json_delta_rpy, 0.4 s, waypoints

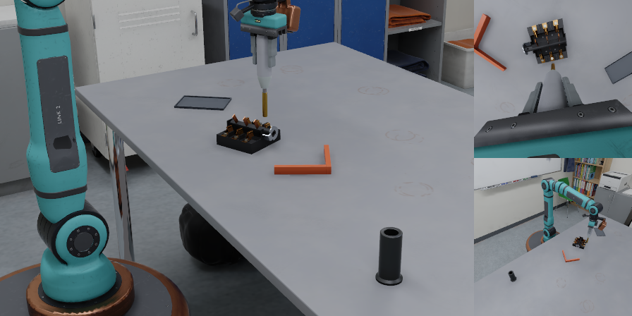R 534 -271 200, 0 1 -100, 16 99 1, 37. Base. Camera -1161 -1178 764, 79 47 -40, 49 -87 -3

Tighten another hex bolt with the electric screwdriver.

{"arm": {"position": {"x": -16.4, "y": 4.5, "z": -6.0}, "rotation": {"roll": 0.8, "pitch": 0.0, "yaw": 0.0}, "grip": 0.00}, "base": {"forward": 0.1, "left": 0.3, "turn_left": 0.0}}
